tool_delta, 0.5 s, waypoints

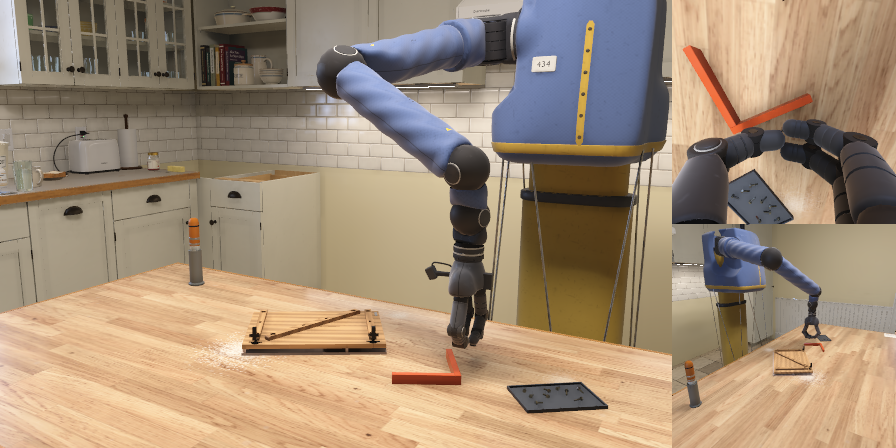R 259 470 1162, 0 100 -1, 49 1 87, 0, tips 0 -10 159, 15 8 160, -15 7 159. Base. Camera 523, 0 19 98, 100 0 0

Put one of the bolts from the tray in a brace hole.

R601538492499500425500t500502498i500498498m500500500 B500499500
